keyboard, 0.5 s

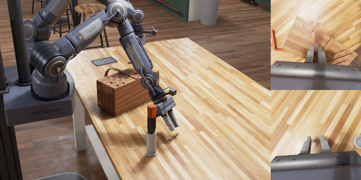R 157 857 1407, 45 84 -31, -57 0 -82, 26. L 9 693 1758, 5 99 -9, -34 -7 -94, 10. Base. Camera 1673, 0 44 90, 100 1 0

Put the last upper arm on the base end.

L> d4 f19 w13 i4 q11 j3 x10
